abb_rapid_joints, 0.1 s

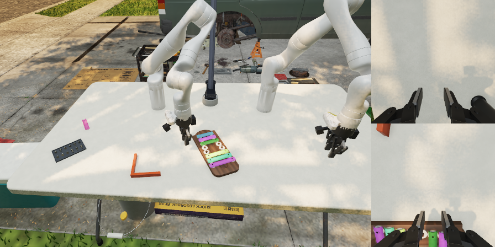R joints 65 47 60 108 -51 58 -46, 444 -120 82, -2 4 -100, -91 -41 0, 30. L joints -27 37 -7 96 4 48 -67, 502 506 101, 0 -3 -100, -100 7 0, 39. Camera 1209 -29 790, -78 -9 -62, -9 100 -3
T_ROB_R: MoveAbsJ [64.6,46.9,60.1,107.9,-51.4,57.7,-46.4], vmax, fine, tool0;
T_ROB_R: g_MoveTo 30.3;
T_ROB_L: MoveAbsJ [-27.5,36.8,-7.1,96.5,3.7,47.6,-66.5], vmax, fine, tool0;
T_ROB_L: g_MoveTo 38.9;

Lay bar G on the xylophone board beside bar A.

T_ROB_R: MoveAbsJ [64.5,46.9,60.1,107.8,-51.4,57.8,-46.5], vmax, fine, tool0;
T_ROB_L: MoveAbsJ [-32.4,40.4,-8.6,89.2,5.6,51.5,-60.5], vmax, fine, tool0;
